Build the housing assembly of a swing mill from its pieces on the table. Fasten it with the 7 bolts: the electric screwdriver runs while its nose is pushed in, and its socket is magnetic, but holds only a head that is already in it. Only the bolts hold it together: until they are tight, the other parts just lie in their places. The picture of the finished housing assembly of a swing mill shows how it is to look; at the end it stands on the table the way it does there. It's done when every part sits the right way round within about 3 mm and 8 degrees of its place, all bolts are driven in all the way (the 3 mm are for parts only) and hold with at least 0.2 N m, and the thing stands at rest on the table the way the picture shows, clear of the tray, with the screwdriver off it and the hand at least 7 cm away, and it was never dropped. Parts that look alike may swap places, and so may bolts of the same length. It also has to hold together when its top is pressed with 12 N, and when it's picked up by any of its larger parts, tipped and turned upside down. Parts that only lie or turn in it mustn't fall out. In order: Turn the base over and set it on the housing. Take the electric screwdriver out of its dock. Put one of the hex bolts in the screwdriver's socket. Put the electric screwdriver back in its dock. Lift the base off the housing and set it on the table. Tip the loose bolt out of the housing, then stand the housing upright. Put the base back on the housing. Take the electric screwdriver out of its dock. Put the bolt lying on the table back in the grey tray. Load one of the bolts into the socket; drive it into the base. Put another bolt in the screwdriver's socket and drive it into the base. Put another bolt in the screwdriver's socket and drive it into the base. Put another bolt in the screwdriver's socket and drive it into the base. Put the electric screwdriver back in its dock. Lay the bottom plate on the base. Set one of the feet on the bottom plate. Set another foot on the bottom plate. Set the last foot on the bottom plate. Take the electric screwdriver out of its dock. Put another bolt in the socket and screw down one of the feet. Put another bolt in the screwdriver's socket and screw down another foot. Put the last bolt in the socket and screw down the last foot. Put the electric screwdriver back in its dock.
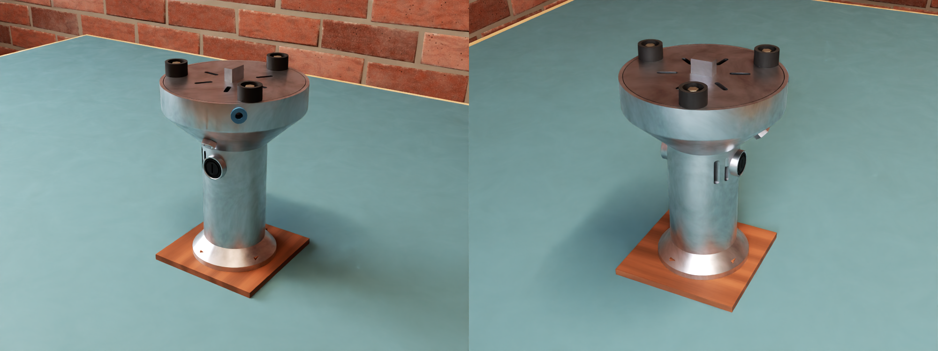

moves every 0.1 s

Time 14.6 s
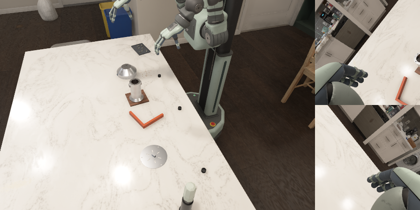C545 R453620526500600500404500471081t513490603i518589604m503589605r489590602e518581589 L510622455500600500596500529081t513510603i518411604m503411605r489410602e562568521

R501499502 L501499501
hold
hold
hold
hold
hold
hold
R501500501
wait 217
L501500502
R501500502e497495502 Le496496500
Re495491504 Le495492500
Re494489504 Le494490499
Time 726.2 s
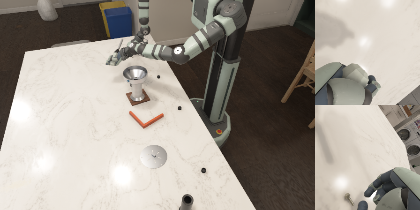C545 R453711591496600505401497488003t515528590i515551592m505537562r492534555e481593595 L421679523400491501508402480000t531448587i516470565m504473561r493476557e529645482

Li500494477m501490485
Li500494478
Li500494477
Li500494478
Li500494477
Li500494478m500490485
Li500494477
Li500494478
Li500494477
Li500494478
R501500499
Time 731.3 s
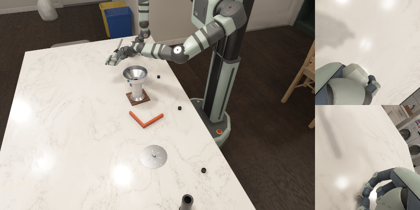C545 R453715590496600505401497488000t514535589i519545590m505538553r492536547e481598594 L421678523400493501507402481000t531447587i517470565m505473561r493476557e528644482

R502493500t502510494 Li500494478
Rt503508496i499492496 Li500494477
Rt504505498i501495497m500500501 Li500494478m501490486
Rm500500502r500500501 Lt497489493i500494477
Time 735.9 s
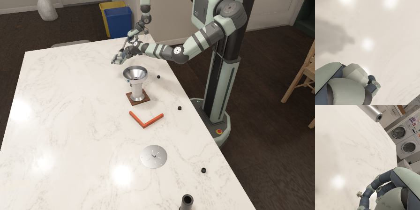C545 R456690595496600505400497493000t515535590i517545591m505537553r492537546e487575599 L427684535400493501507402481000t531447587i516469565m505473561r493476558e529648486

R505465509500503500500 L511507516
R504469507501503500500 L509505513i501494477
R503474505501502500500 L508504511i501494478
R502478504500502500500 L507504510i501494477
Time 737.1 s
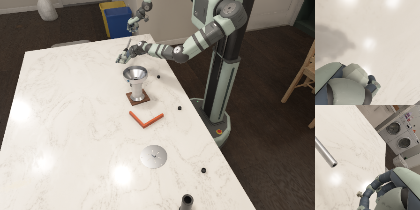C545 R457673600497600505400497498000t515535590i516545591m505537553r492537546e498557603 L432688543400493501507402481000t531447587i517469565m504473561r493476557e530650492

Li500494478
Ri502489493
hold
hold
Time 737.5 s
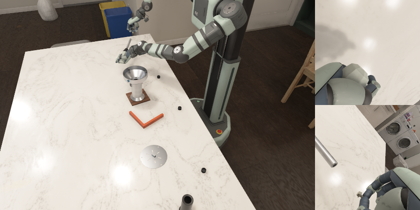C545 R457673600497600505400497498000t516535590i516545591m505537553r492537546e498557603 L432688543400493501507402481000t531447587i516469565m504473561r493476557e530650492

Lm500490485
Ri502489492 Li501494477
Li501494478
Li501494477
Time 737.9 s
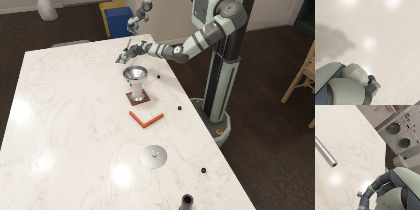C545 R457673600497600505400497498000t515535590i516545591m505537553r492537546e498557603 L432688543400493501507402481000t531447587i517470565m504473561r493476557e530650491

Li500494478
Li500494477
R501499499 Li500494478
R501499497500501501500 L502498500501500503500i500494477
R500500494500502501500 L502497499502498506500i500494478r499489485
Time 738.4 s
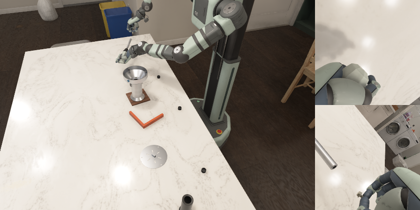C545 R457673599496600505400496499000t515535590i516545591m505537553r492537546e498557602 L432688543401489500511403480000t531447587i517470565m504473561r493476557e530650491

R500501490500503500500 L503497498504497508500i500494477m501490485
R500501487500504500500 L503496499505496510500i500494478
R500502486501504500500 L502496498504496512500i500494477
R500503487501504500500 L501496499504496512500i500494478
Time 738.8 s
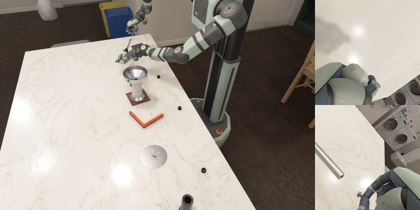C545 R456674595497600505400497504000t515535590i516545591m505537553r492537546e497559594 L432687542403475494525406476000t531447587i516469565m505473561r493476558e531652493

R501503488500504500500 L502496499505496511500
R501502489500503500500 L503496499505496511500
R500501490500502500500 L503496499504496511500
R500501492 L503496498503496509500
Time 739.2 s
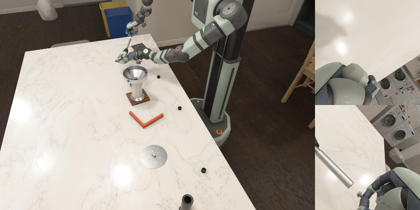C545 R456676590497600506400497509000t515535590i516545591m505537553r492537546e497560587 L433685541410459486543414473000t531447587i516469565m505473561r493476558e533655501

R500501493 L502497498503497507500i501494477
R500501495 L502498499503498505500i501494478
R500500497 Li501494477m500490485
Li500494478
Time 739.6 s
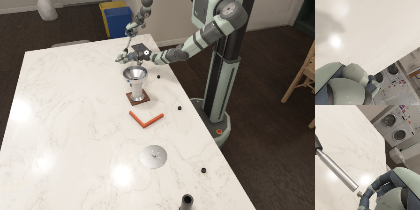C545 R455676588497600506400497509000t515535590i516545591m505537553r492537546e497561585 L433684541414453482551419472000t531447587i517470565m505473561r493476558e534656506

L502498499500500500500i500494477r499489484
Rt502510495 Li500494478
Li500494477
Li500494478
Li500494477
Li500494478
hold
Lr500489484
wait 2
Lt498490493
Li501494478
Li501494477
